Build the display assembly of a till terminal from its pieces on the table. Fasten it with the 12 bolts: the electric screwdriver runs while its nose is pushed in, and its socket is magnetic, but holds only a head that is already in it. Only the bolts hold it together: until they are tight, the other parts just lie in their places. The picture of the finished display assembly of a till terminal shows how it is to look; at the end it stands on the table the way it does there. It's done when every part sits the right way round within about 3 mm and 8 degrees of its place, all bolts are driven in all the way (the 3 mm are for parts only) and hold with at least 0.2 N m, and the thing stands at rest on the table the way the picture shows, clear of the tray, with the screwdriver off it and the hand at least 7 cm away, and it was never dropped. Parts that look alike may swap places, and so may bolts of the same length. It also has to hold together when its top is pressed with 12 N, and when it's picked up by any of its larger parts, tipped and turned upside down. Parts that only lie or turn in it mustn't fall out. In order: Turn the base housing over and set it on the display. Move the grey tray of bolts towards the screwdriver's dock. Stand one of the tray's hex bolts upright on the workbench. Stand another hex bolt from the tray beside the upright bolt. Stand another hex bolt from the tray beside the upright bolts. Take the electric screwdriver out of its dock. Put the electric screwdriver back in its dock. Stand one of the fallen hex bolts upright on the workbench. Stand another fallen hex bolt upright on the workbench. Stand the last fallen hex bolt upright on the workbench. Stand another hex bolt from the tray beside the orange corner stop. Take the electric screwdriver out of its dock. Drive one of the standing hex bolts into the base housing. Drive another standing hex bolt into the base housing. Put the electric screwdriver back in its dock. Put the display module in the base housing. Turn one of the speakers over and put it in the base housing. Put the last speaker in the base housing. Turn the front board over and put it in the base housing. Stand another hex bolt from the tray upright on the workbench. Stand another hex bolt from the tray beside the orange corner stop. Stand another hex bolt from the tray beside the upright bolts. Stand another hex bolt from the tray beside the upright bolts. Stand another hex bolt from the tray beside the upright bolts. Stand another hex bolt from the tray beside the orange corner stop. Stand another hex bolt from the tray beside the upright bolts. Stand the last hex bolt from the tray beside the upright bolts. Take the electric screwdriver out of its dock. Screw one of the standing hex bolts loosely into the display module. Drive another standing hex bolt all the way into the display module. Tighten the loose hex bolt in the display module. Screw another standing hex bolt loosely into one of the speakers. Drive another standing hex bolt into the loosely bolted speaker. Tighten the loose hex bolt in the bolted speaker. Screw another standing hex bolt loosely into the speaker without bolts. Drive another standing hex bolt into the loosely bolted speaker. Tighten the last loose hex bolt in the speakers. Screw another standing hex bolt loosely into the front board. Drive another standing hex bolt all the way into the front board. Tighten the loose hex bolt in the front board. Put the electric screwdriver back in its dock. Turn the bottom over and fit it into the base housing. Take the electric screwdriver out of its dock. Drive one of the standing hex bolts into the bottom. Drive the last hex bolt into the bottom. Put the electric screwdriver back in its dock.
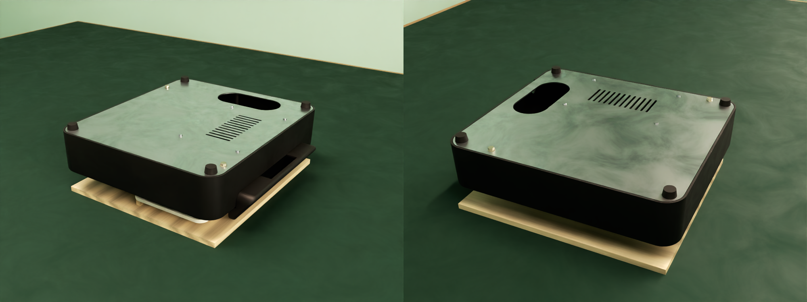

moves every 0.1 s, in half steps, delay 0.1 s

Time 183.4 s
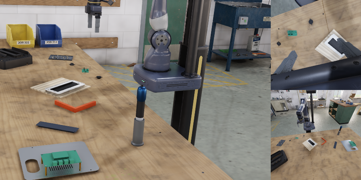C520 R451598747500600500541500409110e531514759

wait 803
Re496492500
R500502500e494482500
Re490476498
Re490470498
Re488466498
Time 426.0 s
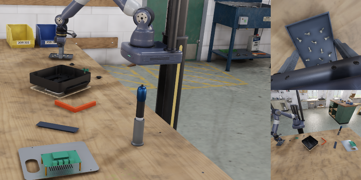C520 R391662847500600500508500400096e443538836

R500404500
R500404498
R500418496
R502442496
R502466498
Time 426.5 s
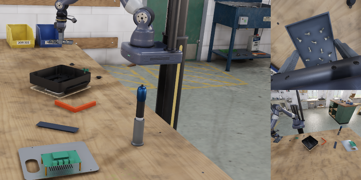C520 R391639847500600500508500400096e453524834

R502484500
hold
hold
R502492500
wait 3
B500501500
B500505500
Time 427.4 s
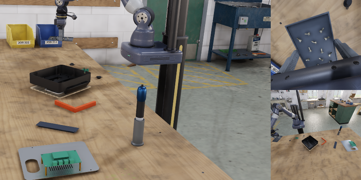C520 R391636847500600500508500400096e454523833

B500512500
B500519500
B500525500
B501532499
B501539499
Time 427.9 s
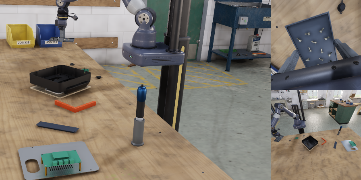C520 R394636840500600500508500400096e458522826

B500544500
B500549500
B501554499
B501558499
B501562499
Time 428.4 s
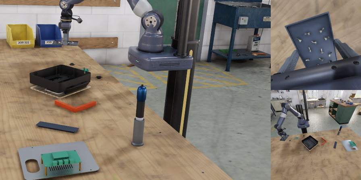C520 R404636817500600500508500400096e468522803

B501565499
B501568499
B500571500
B500571500
B501570499
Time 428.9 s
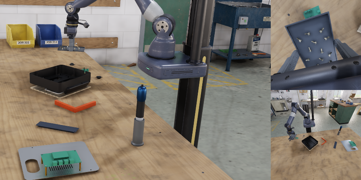C520 R419636784500600500508500400096e482523770

B501570499
B501570499
B501569499
B501566499
B501563499
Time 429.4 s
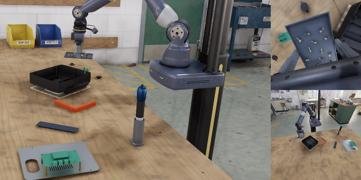C520 R434636748500600500507500400096e498523734

B501560500
B500556500
B500551499
B501546499
B501540500
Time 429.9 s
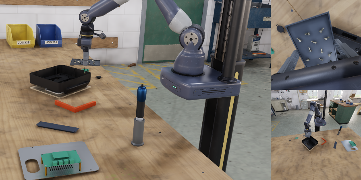C520 R447636719500600500507500400096e510523705

B500533500
B500528499
B500521499
B500515500
B500508500
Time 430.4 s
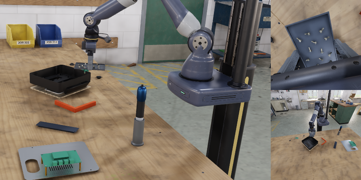C520 R454636703500600500507500400096e517523689

hold
hold
hold
hold
hold
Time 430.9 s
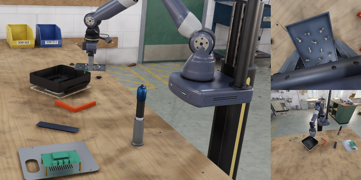C520 R455636702500600500507500400096e518523687

hold
hold
hold
hold
hold
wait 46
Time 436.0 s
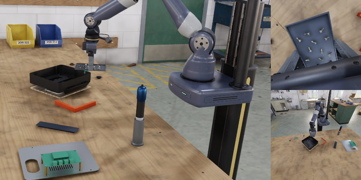C520 R455636702500600500507500400096e518523687

hold
hold
hold
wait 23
R506494496500502500500
R512496488500506500500
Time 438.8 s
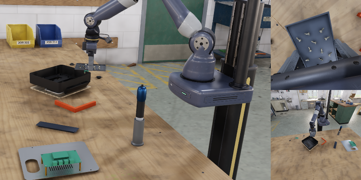C520 R455636702500600500507500400096e518523687

R521500474500514500500
R533506457500522500500
R543514441500530500500
R552518429500536500500
R558522421500540500500
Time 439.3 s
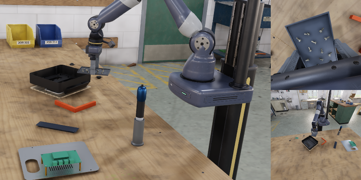C520 R461639692500600500490500401096e520520683

R560522421500540500500
R558520425500538500500
R558522425498540500500
R556522425498540500500
R556522423500540500500
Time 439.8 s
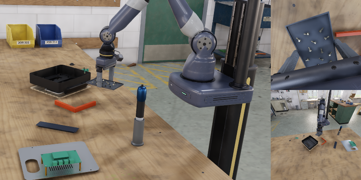C520 R477647671500600500453500412096e522517672

R554520421500540500500
R552520421500540500500
R552522423500538500500
R556524423500538500500
R554524431498536500500
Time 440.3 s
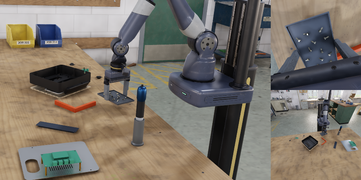C520 R491655649499600501423500436096e523518657

R547524441498532500500
R535522457500524498500
R523522475500514498500
R510518490500506500500
R506512498
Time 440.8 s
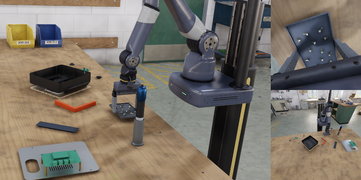C520 R502663634500600500409500458096e522523644

R502504502
R502498502
hold
hold
hold
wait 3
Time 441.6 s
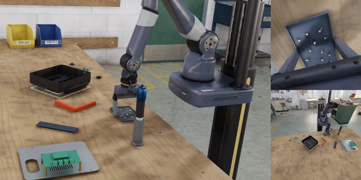C520 R502666634500600500409500459096e521525643

hold
R502498502
R502502502
R500502502
R500500502
R502494502
hold
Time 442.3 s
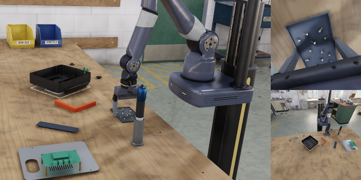C520 R502667634500600500409500459096e520526643

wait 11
R500498502500500500514
R500498502500500500512
hold
hold
hold
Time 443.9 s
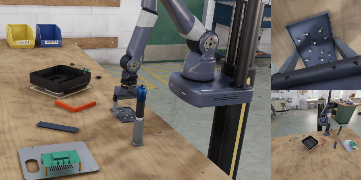C520 R502667634500600501409500459096e520526643

hold
hold
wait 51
R500496500
R500492500
R502478502498502500500
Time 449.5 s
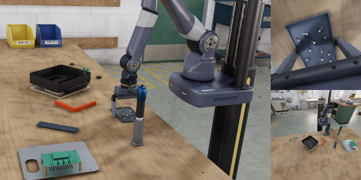C520 R502666634500600501409500459108e520526643

R502460504494502498500
R498442502488500494500
R492424500482500490500
R490418500476502489500
R492426500474502489500
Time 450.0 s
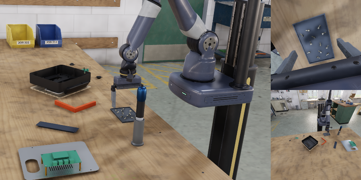C520 R502654634504600492408501460108e527516651

R494444500478500491500
R496464502484500496500
R498484502490502498500
hold
hold
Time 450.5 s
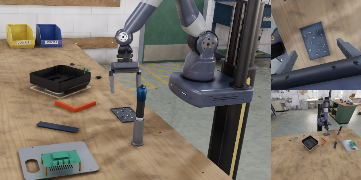C520 R500641634510596475408499461108e533510660

hold
hold
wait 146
R500498500498498498500
R502498502498498496500
R504500502496498494492
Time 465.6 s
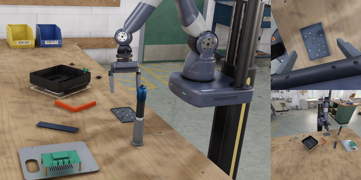C520 R500640634511596474408500461108e533510660

R506504502492496490500
R508508504486494486500
R510512506482492484492
R514516504478492479500
R514518502474492479492
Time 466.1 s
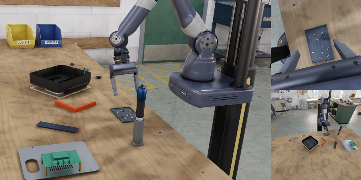C520 R502643635524590464411506455092e527514662

R512518500472494481500
R510516500470496483492
R510516500468498483500
R512514500466498485492
R512514500466500487500
